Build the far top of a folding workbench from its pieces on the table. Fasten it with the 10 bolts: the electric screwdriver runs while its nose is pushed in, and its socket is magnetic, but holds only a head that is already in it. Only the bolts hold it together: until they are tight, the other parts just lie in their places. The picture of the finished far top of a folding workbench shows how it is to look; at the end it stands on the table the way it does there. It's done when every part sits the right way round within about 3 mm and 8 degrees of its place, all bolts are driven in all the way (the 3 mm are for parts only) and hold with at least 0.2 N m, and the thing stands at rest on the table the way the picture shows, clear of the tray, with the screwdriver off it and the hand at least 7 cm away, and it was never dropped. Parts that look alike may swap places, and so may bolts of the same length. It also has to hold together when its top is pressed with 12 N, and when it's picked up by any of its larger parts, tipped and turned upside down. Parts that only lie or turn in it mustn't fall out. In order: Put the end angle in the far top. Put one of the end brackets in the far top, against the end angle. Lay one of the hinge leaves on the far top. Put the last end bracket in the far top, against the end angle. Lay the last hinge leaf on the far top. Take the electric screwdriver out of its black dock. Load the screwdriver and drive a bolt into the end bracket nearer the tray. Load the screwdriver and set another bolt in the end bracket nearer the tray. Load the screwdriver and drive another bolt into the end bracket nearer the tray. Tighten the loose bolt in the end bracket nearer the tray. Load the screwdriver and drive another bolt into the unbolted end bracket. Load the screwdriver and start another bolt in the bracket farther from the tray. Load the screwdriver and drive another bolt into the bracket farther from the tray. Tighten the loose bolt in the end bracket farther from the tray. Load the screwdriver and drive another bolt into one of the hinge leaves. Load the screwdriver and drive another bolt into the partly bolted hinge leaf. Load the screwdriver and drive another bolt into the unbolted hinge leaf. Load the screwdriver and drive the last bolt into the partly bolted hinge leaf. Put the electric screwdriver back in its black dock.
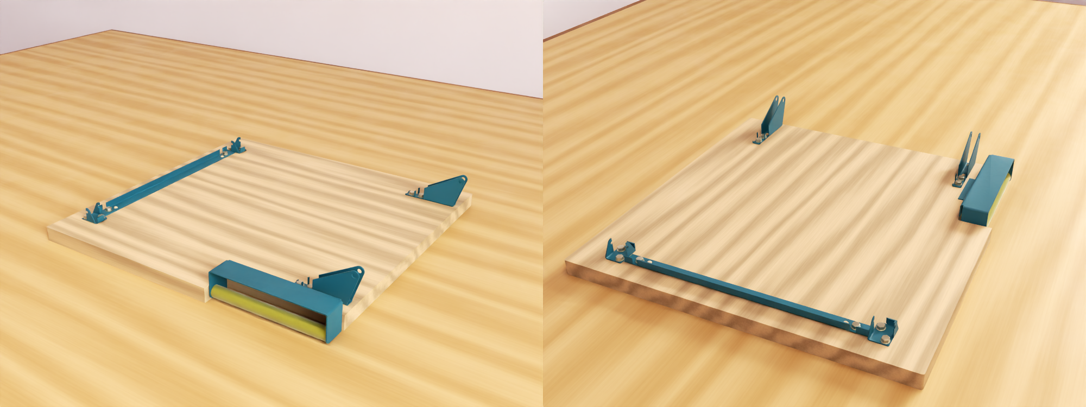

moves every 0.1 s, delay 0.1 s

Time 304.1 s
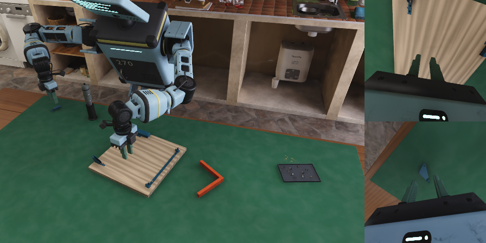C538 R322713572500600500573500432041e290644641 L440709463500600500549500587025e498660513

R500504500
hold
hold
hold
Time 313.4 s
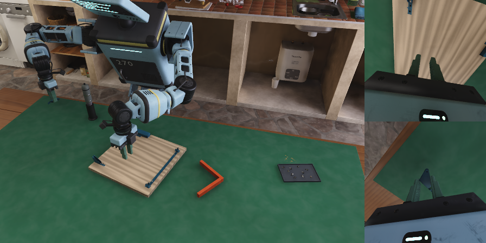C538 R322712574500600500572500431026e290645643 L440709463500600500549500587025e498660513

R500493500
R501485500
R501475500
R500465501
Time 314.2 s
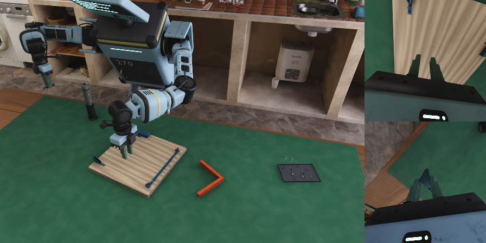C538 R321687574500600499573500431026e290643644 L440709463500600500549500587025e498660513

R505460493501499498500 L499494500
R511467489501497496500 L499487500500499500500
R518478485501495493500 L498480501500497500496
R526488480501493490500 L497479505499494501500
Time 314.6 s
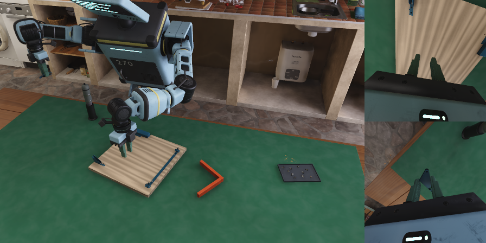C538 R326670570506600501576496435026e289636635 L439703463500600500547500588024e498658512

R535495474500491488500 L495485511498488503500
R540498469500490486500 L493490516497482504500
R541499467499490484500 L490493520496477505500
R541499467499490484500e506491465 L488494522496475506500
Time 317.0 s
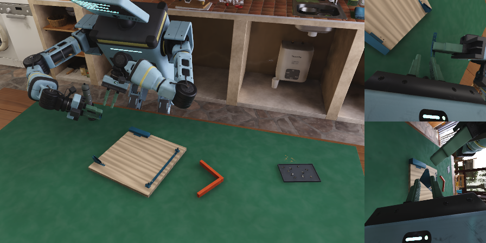C538 R405691508587547512548413494026e318658567 L411684518463582457410456494024e498667514

R499517500 L491512498501495503500
R499509499499500500500 L492513494501498502500
L495510495
L498506497500500500500
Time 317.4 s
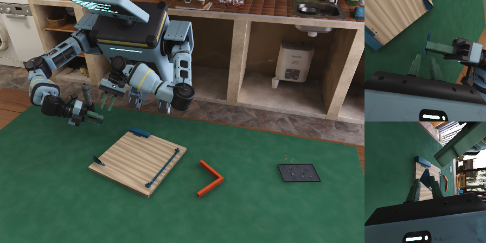C538 R405698507587548512548413495026e319662568 L407689517462581457413452488024e496671515

hold
L500501500
hold
L500500500
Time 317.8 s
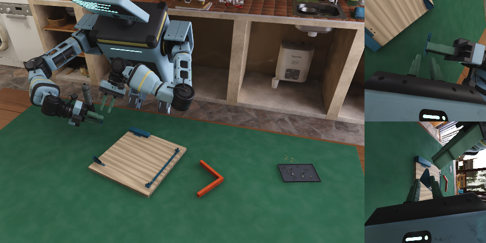C538 R405697508587548512548413495026e319663568 L407690516462581456413453488024e496672516

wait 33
L499502499
L498504497500500499500
L496507496501501498500
L494509495501501498500
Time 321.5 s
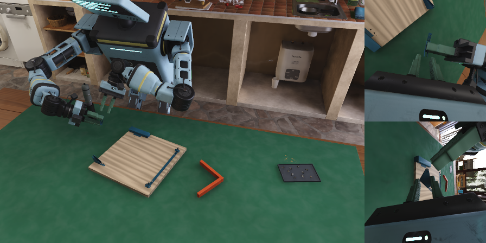C538 R405697508587548512548413495026e319662568 L407691515462582456413453487024e496672516

L494511494
L495510495500500499500
L497509496
L498506497
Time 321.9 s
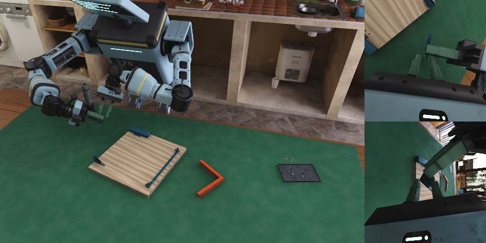C538 R405697507587548512548413495026e319662568 L404695513464583457411455488024e495673516

L499504498
L500502499
L500501499
hold
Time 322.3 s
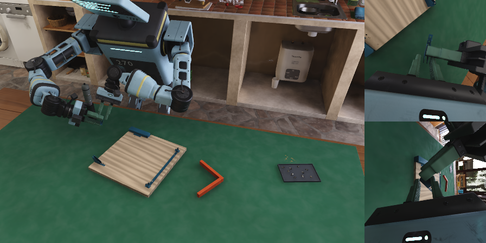C538 R405697507587548512548413495026e319662568 L404697512464583457411455488024e495674517

hold
L500500501500500500477
hold
L500500500
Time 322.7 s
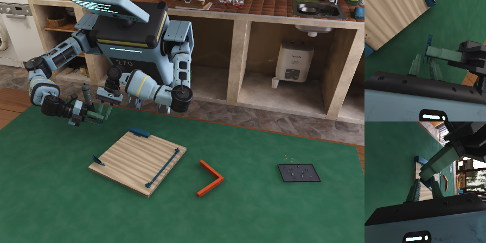C538 R405697507587548512548413495026e319662568 L404697512464583457411455488015e495674517

hold
R500500500
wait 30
R500500500500500500515
hold
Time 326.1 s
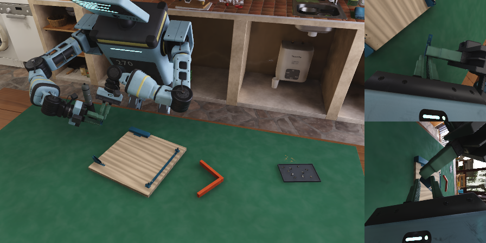C538 R405697507587548512548413495026e319662568 L404697512464583457411455488008e495674517

hold
hold
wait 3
R497499500
R492497499
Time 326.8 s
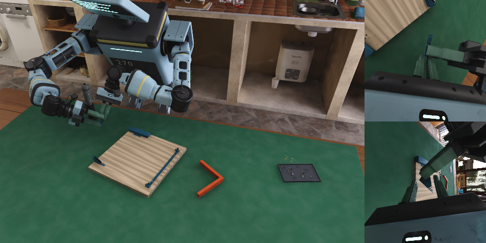C538 R405697508587548512548413495041e319662568 L404697512464583457411455488008e495674517

R483493497
R474490495
R471488496
R473487498499499500500
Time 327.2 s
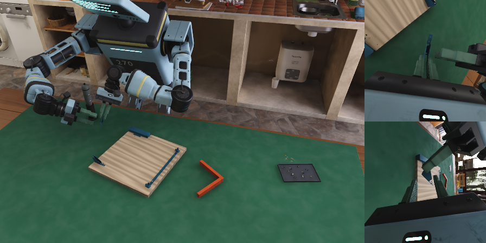C538 R394693506587548512548413495041e316660570 L404697512464583457411455488008e495674517

R475488504494496503500 L502501501502499500500
R477490513487493507500 L504502501504497500500e501498499
R477489520482489510500 L508503501507493499500
R475488524480486511500 L513504502511488498500
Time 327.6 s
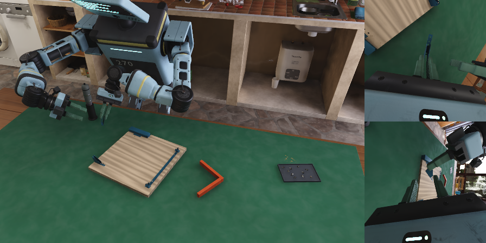C538 R385689510583555511554417511041e311657574 L405698512466585460412456483008e495674517

R474488526480485512500 L518507502514484498500
R473489527480484512500 L522510503516481497500e508498500
R473489527481482512500 L524510503517479496500e510490497
R473489526483481513500 L524509503517478495500e511487496
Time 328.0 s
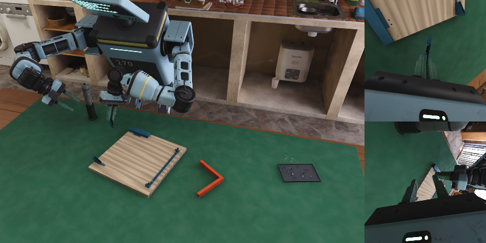C538 R373684521568572509560437548041e303650584 L413701514478593472419466452008e497675517

R473489526484481513500 L524509503516478494500e509491497
R472488526484480512500 L524508503514479493500e509491497
R472488526486478513500e490486522 L522508503512481493500e509492498
R473488525487478513500 L518508502510484494500e508493499
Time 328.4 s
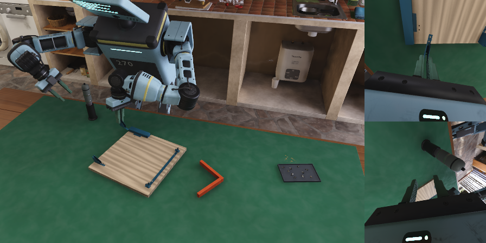C538 R361679533551586507551464579041e296644594 L424705515493599490438488422008e502671515

R473488525488478513500 L513512501507488495500e506494499
R471488525490477514500 L507515501504493496500
R471488525491477514500 L504514500502496498500
R472489524492477514500 L502512500
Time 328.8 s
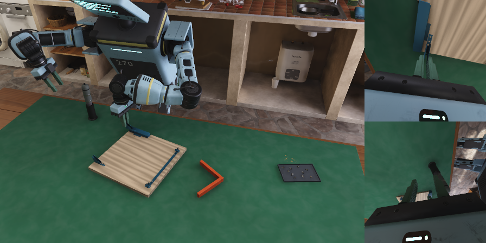C538 R348673544530595504524488596041e293639604 L429711516501600499451499413008e505669515

R474488523494477513500 L501506500
R476487522496478513500 L500502500
R479489520497481511500
R483491517498485509500
